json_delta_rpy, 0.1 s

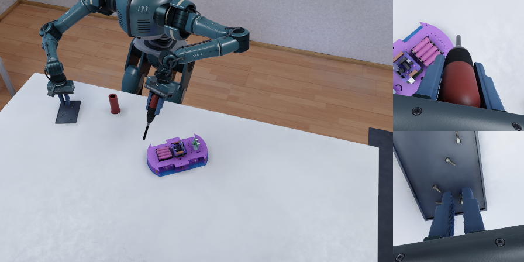R 474 -182 29, 0 0 -100, 52 -86 0, 12. L 479 328 233, 52 -7 -85, -14 -99 -1, 35. Base. Camera 1404 1029 1378, -59 -32 -74, -48 88 0

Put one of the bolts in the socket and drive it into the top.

{"right": {"position": {"x": -0.6, "y": -0.5, "z": -2.9}}, "left": {"grip": 0.00}}
